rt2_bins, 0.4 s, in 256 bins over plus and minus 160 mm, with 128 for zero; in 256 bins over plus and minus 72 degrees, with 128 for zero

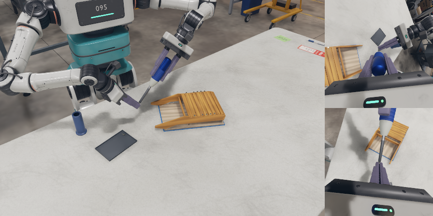R 425 1 122, 0 63 -77, 100 0 0, 2. L 424 108 232, 1 -64 -76, -34 -72 60, 37. Base. Camera 1227 -339 809, -67 39 -63, 51 86 0

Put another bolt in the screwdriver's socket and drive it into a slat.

0 128 128 128 128 128 128 255 127 128 128 128 136 137 201 128 128 128
